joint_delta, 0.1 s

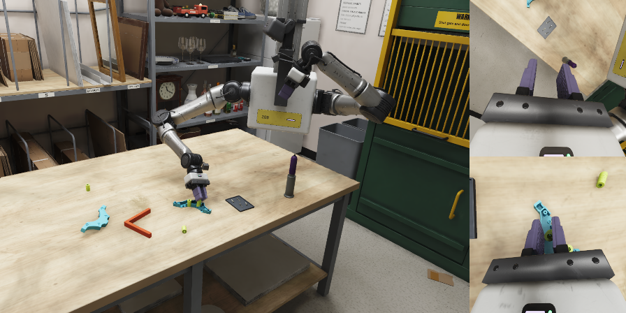R joints 17 64 -48 118 -145 29 3, 462 -273 51, 65 44 -62, 71 -64 29, 16. L joints 102 25 -60 101 116 -97 -12, 422 24 520, -8 -41 -91, -99 16 1, 36. Torso joints 313. Base. Camera 1808 55 834, -91 -13 -39, -17 98 7

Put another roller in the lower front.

R502497498493502497496484 L500500500500500501501500 B500500500
